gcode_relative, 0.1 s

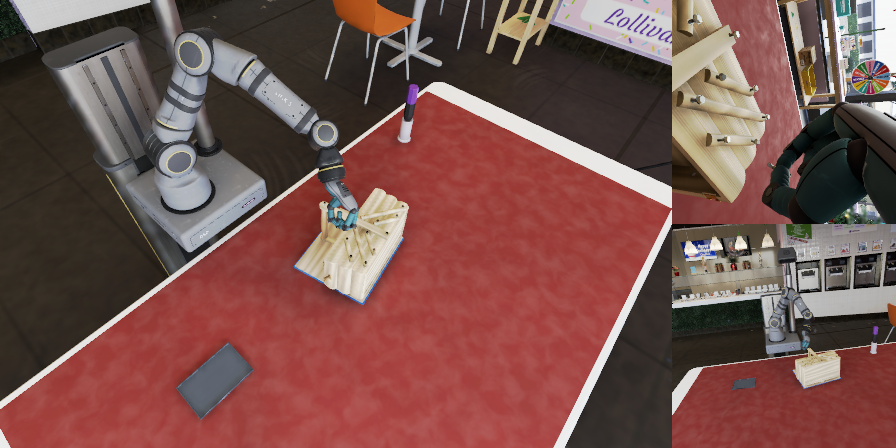R 493 142 208, 6 -51 -86, 100 6 4, 0, tips 15 34 89, 16 45 91, 5 36 58. Base. Camera 859 -283 946, -40 46 -79, 74 67 1

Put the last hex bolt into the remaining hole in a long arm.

G91 G1 X-0.1 Y19.8 Z-3.1 A-2.5 B-0.1 C5.0 S0.3
